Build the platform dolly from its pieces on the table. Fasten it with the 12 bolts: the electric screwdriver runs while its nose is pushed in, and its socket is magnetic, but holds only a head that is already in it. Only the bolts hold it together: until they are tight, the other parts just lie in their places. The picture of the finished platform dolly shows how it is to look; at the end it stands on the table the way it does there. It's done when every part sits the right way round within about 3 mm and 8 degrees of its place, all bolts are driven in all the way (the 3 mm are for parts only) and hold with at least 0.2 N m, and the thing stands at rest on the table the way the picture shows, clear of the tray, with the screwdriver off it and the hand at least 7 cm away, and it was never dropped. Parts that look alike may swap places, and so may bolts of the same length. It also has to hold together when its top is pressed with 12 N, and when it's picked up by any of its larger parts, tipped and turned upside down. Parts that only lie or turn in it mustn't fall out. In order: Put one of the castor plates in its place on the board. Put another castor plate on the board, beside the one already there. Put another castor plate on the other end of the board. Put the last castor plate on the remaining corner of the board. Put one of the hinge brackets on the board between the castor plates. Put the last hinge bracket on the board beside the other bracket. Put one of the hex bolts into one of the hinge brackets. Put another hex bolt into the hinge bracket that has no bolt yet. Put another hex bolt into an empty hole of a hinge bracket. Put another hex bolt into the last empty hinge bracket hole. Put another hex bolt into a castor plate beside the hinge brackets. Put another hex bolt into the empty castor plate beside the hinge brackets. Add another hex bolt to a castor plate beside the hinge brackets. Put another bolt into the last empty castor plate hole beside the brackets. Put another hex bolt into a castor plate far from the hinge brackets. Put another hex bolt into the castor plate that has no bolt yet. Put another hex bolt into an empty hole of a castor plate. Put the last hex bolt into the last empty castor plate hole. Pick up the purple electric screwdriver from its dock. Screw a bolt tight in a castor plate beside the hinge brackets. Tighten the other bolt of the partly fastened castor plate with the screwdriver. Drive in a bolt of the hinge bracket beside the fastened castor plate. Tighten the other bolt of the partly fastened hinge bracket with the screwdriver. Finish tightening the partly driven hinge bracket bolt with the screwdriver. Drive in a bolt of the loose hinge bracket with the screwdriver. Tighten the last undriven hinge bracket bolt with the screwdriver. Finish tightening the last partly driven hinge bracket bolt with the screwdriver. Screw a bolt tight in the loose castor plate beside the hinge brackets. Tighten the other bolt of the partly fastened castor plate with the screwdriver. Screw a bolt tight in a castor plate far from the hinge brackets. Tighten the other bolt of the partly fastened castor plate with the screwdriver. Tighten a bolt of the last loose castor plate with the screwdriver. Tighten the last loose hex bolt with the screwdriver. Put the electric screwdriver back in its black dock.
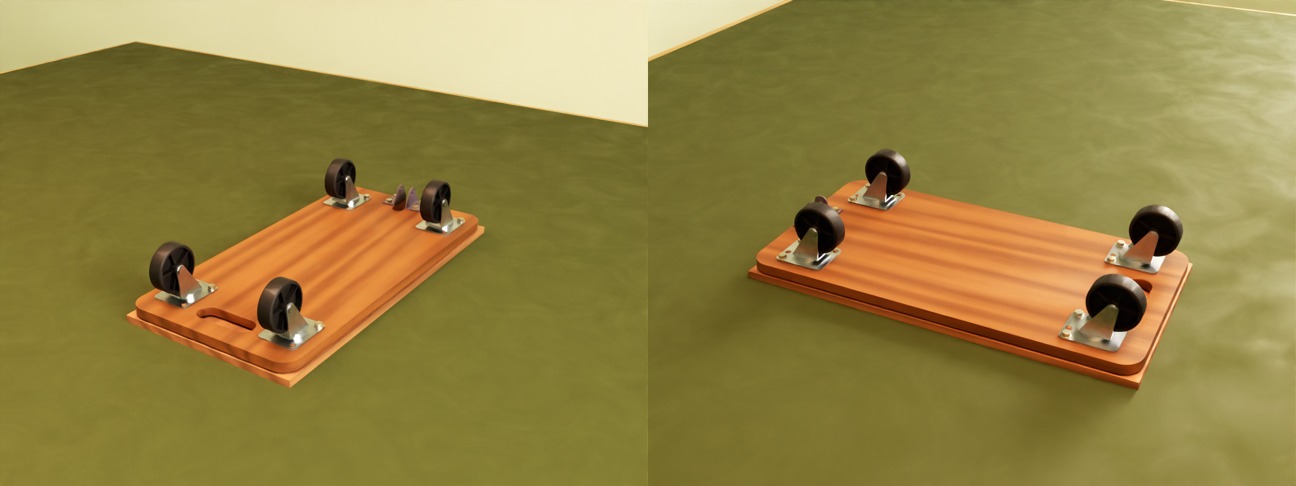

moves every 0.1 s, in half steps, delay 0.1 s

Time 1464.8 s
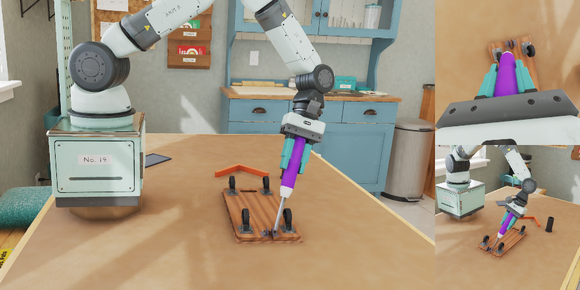C516 R548581474476589462404472495032e505471486

hold
hold
R500500500501500502500
hold
hold
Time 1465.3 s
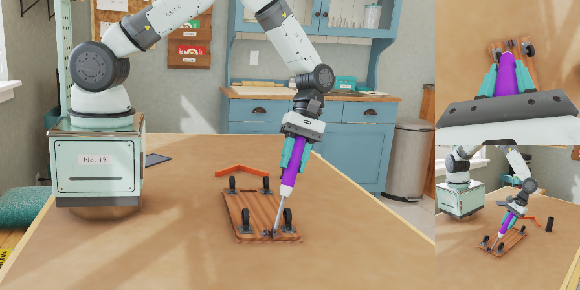C516 R548581474475589463404471495032e505472486

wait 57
R500496500
R496490502503500496500
R487482500510500493500
R470474488520500486500
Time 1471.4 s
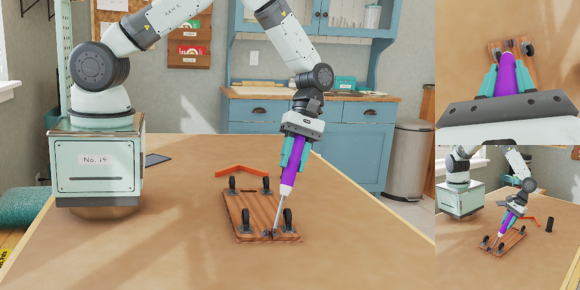C516 R547580474477591465404474494032e503469485

R457470472527500483500
R452472461533500480500
R451478455533500477500
R456488450530500479500
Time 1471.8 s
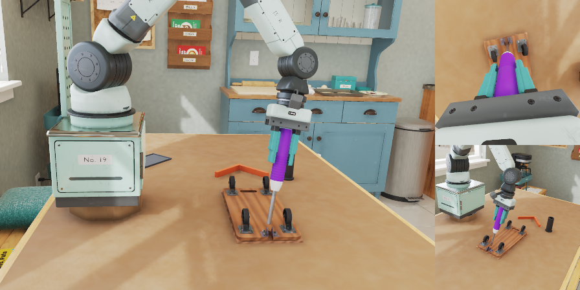C516 R537575467492599487401491490032e488456471

R464498453523500484500
R478504468514500491500
R490506485505500497500
R496506495
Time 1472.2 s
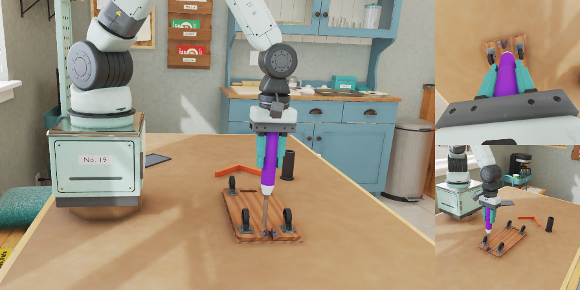C516 R532576460499600499401499489032e481454462

R497504499
hold
hold
hold
R500498500502500499500
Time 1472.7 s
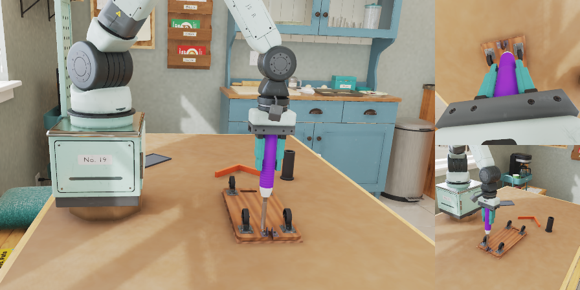C516 R532576460499600499401499489032e481454461

hold
hold
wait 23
R500500500
R500502500
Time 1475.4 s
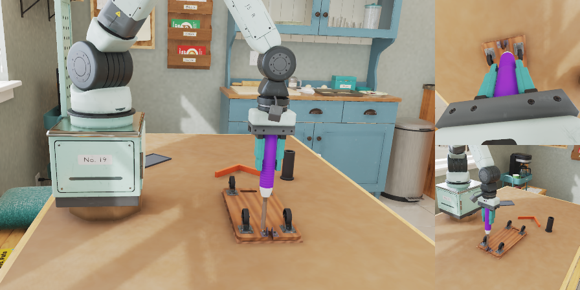C516 R532576460500600499401500489032e481454461

R500504500
R502506499
R502506499
hold
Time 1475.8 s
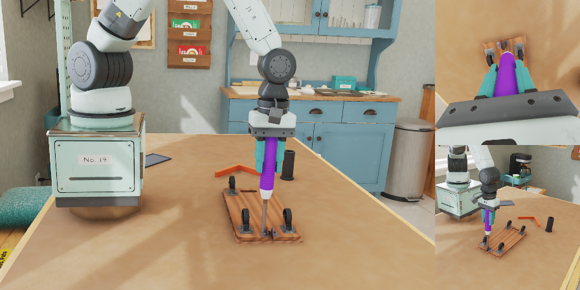C516 R532578460500600500401500489032e482455460

R499502498
R498502496
R496502497
R496502497
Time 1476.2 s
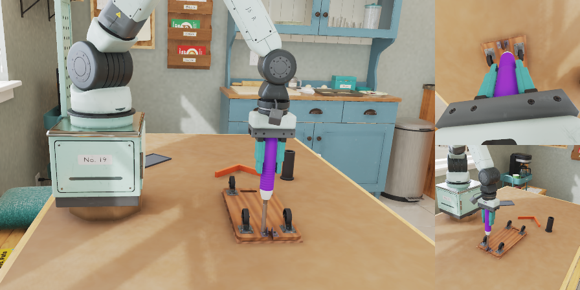C516 R532578460500600500401500489032e481455460

R495502498
R494500496
hold
R500498500
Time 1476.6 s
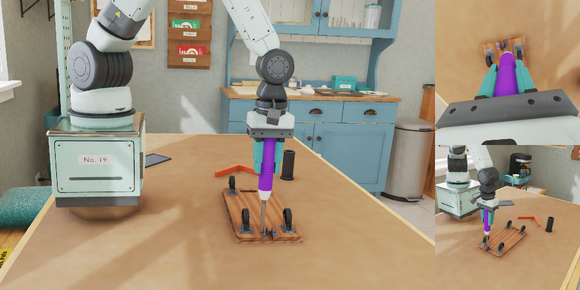C516 R531578459500600499401500489032e481455460

R503498501
R505498502
R504498505
R504500505
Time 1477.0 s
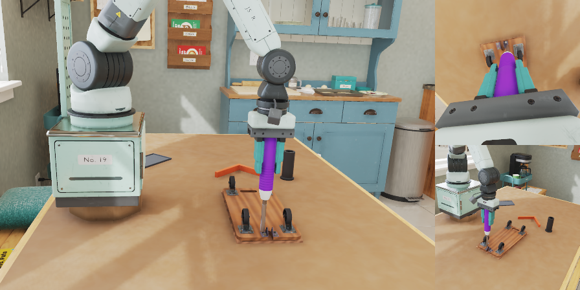C516 R532578460500600499401500489032e481455461

R504504503
R501508502
R500512500
R500512500
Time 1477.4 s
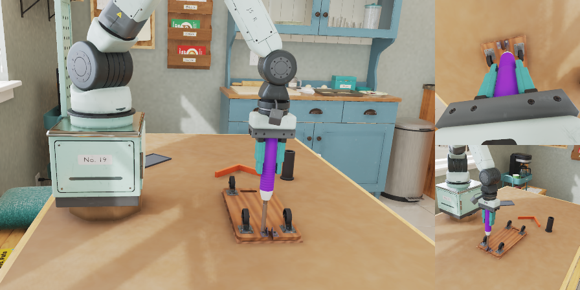C516 R532579460499600499401499489032e482456461

R500510500
R501510502
hold
hold
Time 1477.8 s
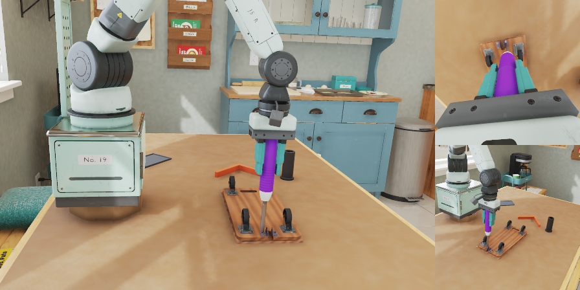C516 R532579460499600499401499489032e483456460

hold
hold
hold
hold
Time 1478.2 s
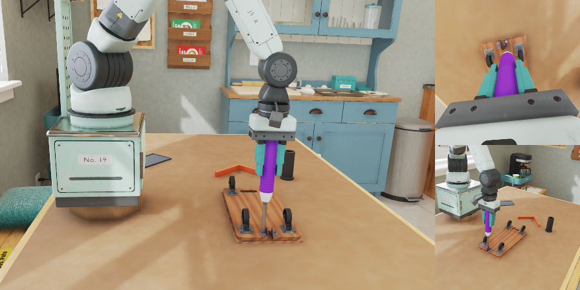C516 R532579460499600499401499489032e483456460

hold
hold
R500504500
R501500502
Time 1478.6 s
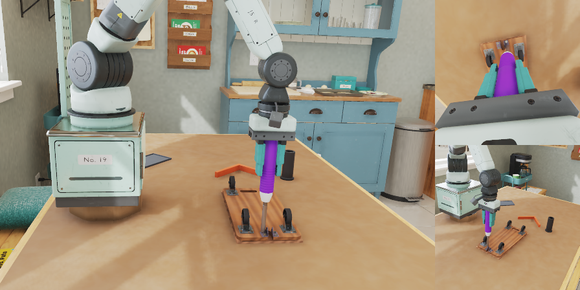C516 R532579460499600499401499489032e483456460

hold
R498500501
R500500500
R500500500
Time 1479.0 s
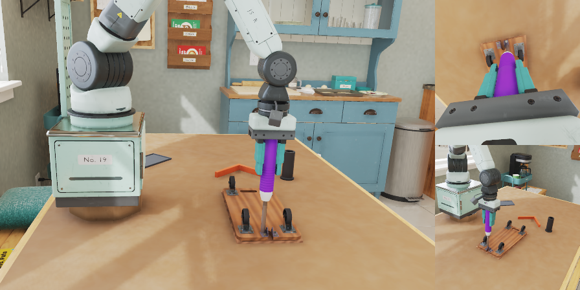C516 R532579460499600499401499489032e482456461

hold
hold
hold
hold
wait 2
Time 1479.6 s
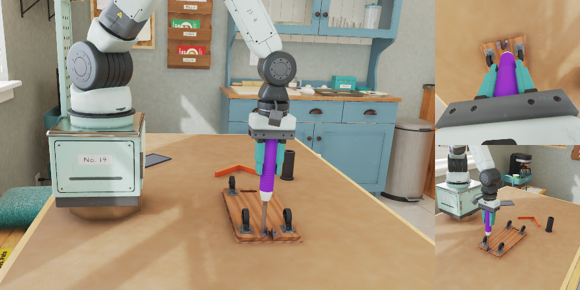C516 R532579460499600499401499489032e482456461

hold
hold
hold
hold
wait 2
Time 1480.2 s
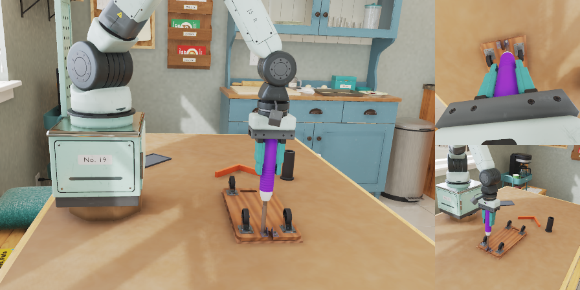C516 R532579460499600499401499489032e482456461

hold
hold
R499502498
R493502490508500494500
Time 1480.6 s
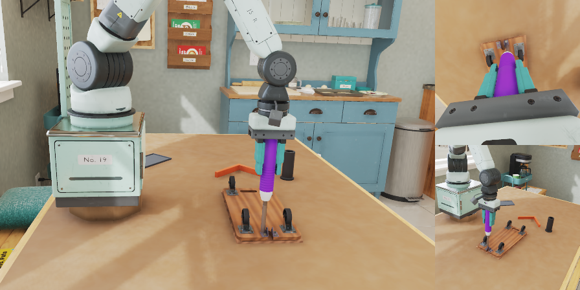C516 R532579460499600499401499489032e482456461

R486502480514500489500
R483502475518500487500
R483504475518500487500
R484504477518500487500
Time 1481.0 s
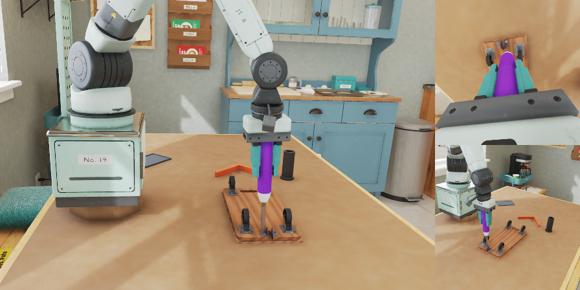C516 R529579456507599510401508489032e474456449

R485504478517500490500
R486506480515500490500
R486506480517500490500
R487506482515500490500
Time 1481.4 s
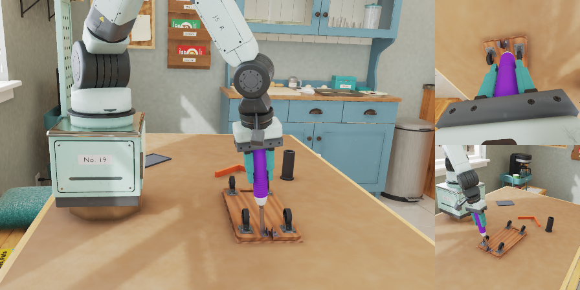C516 R526580451516596523402518491032e465460436

R488506484514500491500
R490504485512500492500
R491502486512500492500
R495498489509500496500
